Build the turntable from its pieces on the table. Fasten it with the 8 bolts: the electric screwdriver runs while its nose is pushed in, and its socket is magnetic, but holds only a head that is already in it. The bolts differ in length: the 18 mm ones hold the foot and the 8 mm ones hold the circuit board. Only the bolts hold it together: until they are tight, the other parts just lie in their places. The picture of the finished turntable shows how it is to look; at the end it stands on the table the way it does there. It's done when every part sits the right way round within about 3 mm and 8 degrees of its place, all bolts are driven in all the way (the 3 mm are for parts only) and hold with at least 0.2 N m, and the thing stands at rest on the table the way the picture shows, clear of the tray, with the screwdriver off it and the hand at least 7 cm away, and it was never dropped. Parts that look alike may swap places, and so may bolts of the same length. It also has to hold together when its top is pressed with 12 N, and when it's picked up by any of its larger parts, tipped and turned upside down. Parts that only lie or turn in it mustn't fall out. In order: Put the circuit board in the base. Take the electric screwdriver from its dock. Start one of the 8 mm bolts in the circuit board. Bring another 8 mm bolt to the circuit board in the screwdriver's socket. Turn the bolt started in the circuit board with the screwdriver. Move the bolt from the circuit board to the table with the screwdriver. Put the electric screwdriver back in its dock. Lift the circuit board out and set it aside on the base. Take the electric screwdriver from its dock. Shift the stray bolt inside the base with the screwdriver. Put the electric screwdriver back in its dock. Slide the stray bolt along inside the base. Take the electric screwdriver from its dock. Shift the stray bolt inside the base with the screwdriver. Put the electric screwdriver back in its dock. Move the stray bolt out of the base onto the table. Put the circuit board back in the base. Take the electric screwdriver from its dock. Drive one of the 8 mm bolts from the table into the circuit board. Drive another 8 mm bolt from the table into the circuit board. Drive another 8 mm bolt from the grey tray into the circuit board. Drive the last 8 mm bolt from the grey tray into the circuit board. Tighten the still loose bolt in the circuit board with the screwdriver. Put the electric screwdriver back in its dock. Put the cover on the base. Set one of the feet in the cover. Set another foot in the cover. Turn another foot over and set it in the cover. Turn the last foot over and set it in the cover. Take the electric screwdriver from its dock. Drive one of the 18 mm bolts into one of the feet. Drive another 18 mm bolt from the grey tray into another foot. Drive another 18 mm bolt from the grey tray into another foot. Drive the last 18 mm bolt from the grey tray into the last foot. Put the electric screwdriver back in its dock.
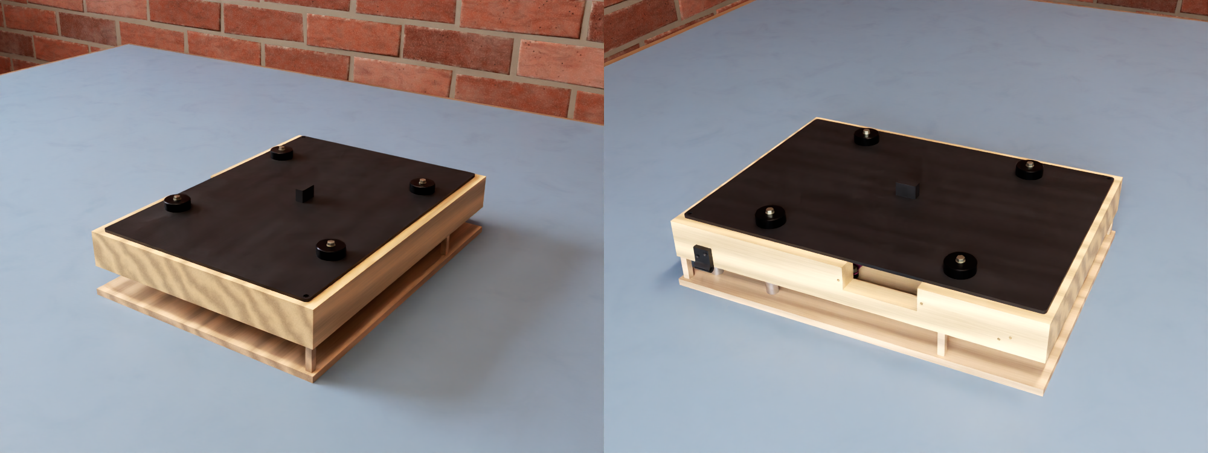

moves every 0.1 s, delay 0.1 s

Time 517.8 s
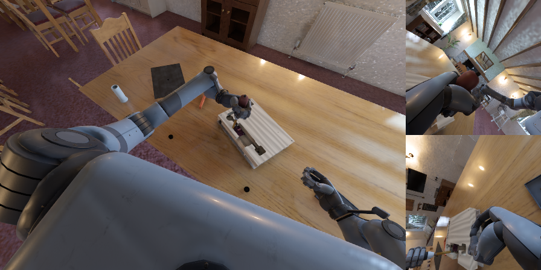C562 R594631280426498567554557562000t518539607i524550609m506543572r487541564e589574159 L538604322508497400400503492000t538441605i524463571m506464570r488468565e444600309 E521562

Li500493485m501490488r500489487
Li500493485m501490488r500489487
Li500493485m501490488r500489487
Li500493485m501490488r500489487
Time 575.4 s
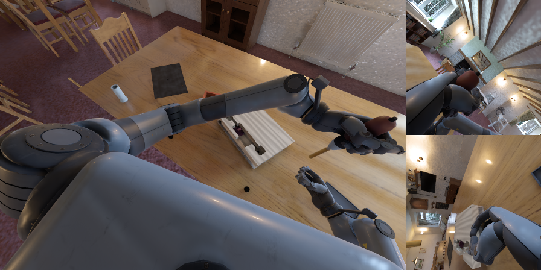C562 R592635282423478560543552574000t518539607i524550609m506543572r487541564e581591165 L591564269507497400400503492000t538441605i524463571m506464570r488468565e476591312 E521562

R497506503506497504500 L507496493i500493485m501490488r500489487
R498502502502499501500 Li500493485m501490488r500489487
R499500500 L500499499i500493486m501490488r500489487
R500500499500500500500 Li500493486m501490488r500489487
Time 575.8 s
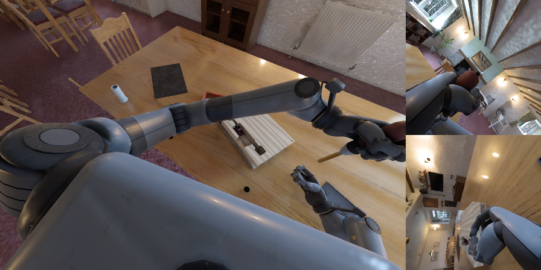C562 R591637283423471557539550578000t518539607i524550609m506543572r487541564e579595168 L593563267508497400400503492000t538441605i524463571m506464570r488468565e478591312 E521562

Li500493486m501490488r500489487
Li500493485m501490488r500489487
Li500493485m501490488r500489487
Li500493485m501490488r500489487
Li500493486m501490488r500489487
Li500493486m501490488r500489487
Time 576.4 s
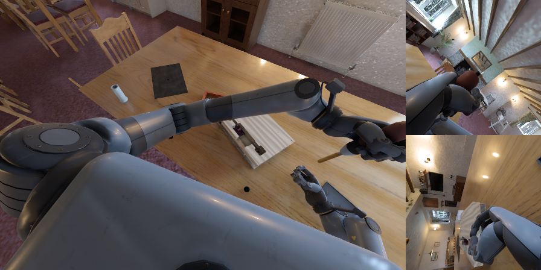C562 R591637282423471557539550578000t518539607i524550609m506543572r487541564e579595168 L593563267508497400400503492000t538441605i524463571m506464570r488468565e478591312 E521562

Li500493486m501490488r500489487
Li500493485m501490488r500489487
Li500493485m501490488r500489487
Li500493486m501490488r500489487
Li500493486m501490488r500489487
Li500493486m501490488r500489487
Li500493485m501490488r500489487
Li500493485m501490488r500489487
Li500493486m501490488r500489487
Li500493486m501490488r500489487
Li500493486m501490488r500489487
Li500493485m501490488r500489487
Li500493485m501490488r500489487
Li500493486m501490488r500489487
Li500493486m501490488r500489487
Li500493486m501490488r500489487
Li500493485m501490488r500489487
Li500493485m501490488r500489487
Li500493486m501490488r500489487
Li500493486m501490488r500489487
Li500493486m501490488r500489487
Li500493485m501490488r500489487
Li500493485m501490488r500489487
Li500493486m501490488r500489487
Li500493486m501490488r500489487
Li500493486m501490488r500489487
Li500493485m501490488r500489487
Li500493485m501490488r500489487
Li500493486m501490488r500489487
Li500493486m501490488r500489487
Li500493486m501490488r500489487
Li500493485m501490488r500489487
Li500493485m501490488r500489487
Li500493486m501490488r500489487
Li500493486m501490488r500489487
Li500493486m501490488r500489487
Li500493486m501490488r500489487
Li500493486m501490488r500489487
Li500493485m501490488r500489487
Li500493485m501490488r500489487
Li500493486m501490488r500489487
Li500493486m501490488r500489487
Li500493486m501490488r500489487
Li500493486m501490488r500489487
Li500493486m501490488r500489487
Li500493486m501490488r500489487
Li500493485m501490488r500489487
Li500493485m501490488r500489487
Li500493486m501490488r500489487
Li500493486m501490488r500489487
Li500493486m501490488r500489487
Li500493486m501490488r500489487
Li500493486m501490488r500489487
Li500493486m501490488r500489487
Li500493486m501490488r500489487
R499499500 L498500502i500493485m501490488r500489487
R500498500499501499500 L495502506500501501500i500493485m501490488r500489487
R501496499497501497500 L491506511500502502500i500493486m501490488r500489487
R501493498495502496500 L485512518500503503500i500493486m501490488r500489487
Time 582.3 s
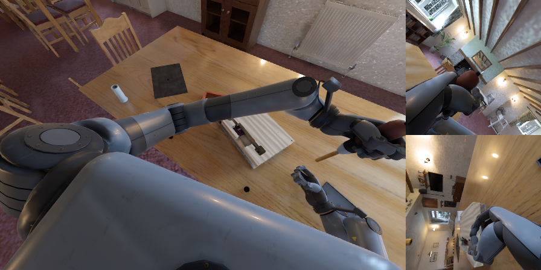C562 R592636282423474558540550576000t518539607i524550609m506543572r487541564e580594167 L591565269507496400400501493000t538441605i524463571m506464570r488468565e476591312 E521562

R502491497493503494500 L479516524500505504500i500493486m501490488r500489487
R503490497492503493500 L476518527500506504500i500493486m501490488r500489487e485500506
R503491497491503493500 L474519529500506504500i500493486m501490488r500489487
R503491497492504494500 L473519530501507504500i500493486m501490488r500489487
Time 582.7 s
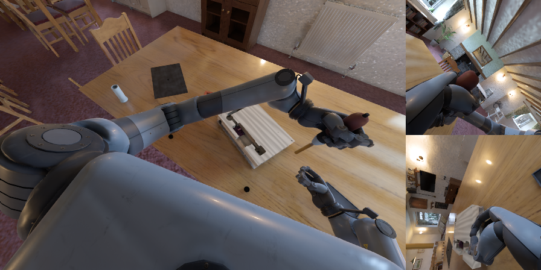C562 R593633281424489564549555568000t518539607i524550609m506543572r487541564e584583161 L581573281500495400400495500000t538441605i524463571m506464570r488468565e469592314 E521562

R502492498494503495500 L473520530501507505500i500493486m501490488r500489487
R501494499495502496500 L475520530501507505500i500493486m501490488r500489487
R500496500 L475520531500507505500i500493486m501490488r500489487
R499498500 L474518531500507504500i500493486m501490488r500489487
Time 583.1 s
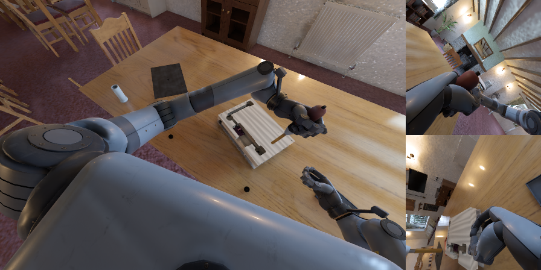C562 R594631281426498567554557562000t518539607i524550609m506543572r487541564e588575159 L570582294491494401401487510000t538441605i524463571m506464570r488468565e465592316 E521562

L474519530501507504500i500493486m501490488r500489487
R500500499500500500500 L473520530502507505500i500493486m501490488r500489487e496490508
L474521528501506504500i500493486m501490488r500489487
L478521523501505503500i500493486m501490488r500489487
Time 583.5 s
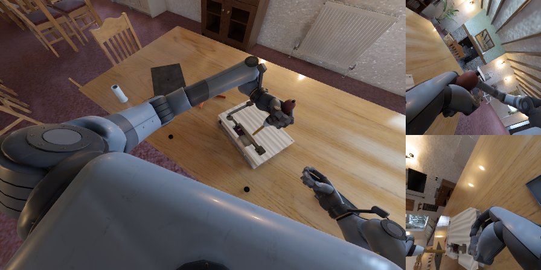C562 R594631281426498567554557562000t518539607i524550609m506543572r487541564e588575159 L558591307482493402404481518000t538441605i524463571m506464570r488468565e462590318 E521562

L483520516501504502500i500493486m501490488r500489487
L489518509501503501500i500493486m501490488r500489487
R499499500 L493516504i500493486m501490488r500489487
L497511501i500493486m501490488r500489487
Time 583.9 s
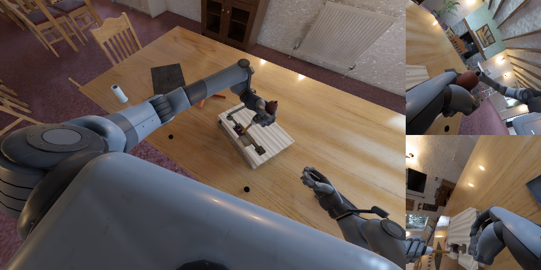C562 R594631281426498567554557562000t518539607i524550609m506543572r487541564e588575159 L552600312479493403405479522000t538441605i524463571m506464570r488468565e463590318 E521562

L499506500i500493486m501490488r500489487
Li500493486m501490488r500489487
Li500493486m501490488r500489487
Li500493486m501490488r500489487
Li500493486m501490488r500489487
L499499500501500500500i500493486m501490488r500489487
Li500493486m501490488r500489487
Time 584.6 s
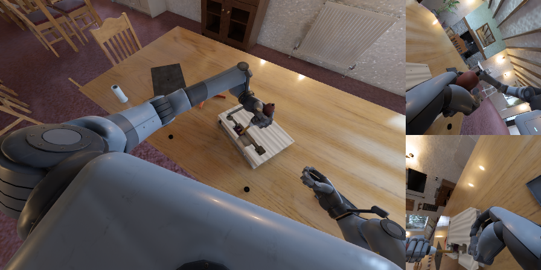C562 R594631281426498567554557562000t518539607i524550609m506543572r487541564e588575159 L552601312478493403405479523000t538441605i524463571m506464570r488468565e463590318 E521562

Li500493486m501490488r500489487
Li500493486m501490488r500489487
Li500493486m501490488r500489487
Li500493486m501490488r500489487
Li500493486m501490488r500489487
Li500493486m501490488r500489487
Li500493486m501490488r500489487
Li500493486m501490488r500489487
Li500493486m501490488r500489487
Li500493486m501490488r500489487
Li500493486m501490488r500489487
Li500493486m501490488r500489487
Li500493486m501490488r500489487
Li500493486m501490488r500489487
Li500493486m501490488r500489487
Li500493486m501490488r500489487
Li500493486m501490488r500489487
Li500493486m501490488r500489487
Li500493486m501490488r500489487
Li500493486m501490488r500489487
Li500493486m501490488r500489487
Li500493486m501490488r500489487
Li500493486m501490488r500489487
Li500493486m501490488r500489487
Li500493486m501490488r500489487
Li500493486m501490488r500489487
L500500499i500493486m501490488r500489487
L500502499i500493486m501490488r500489487
L499504499i500493486m501490488r500489487
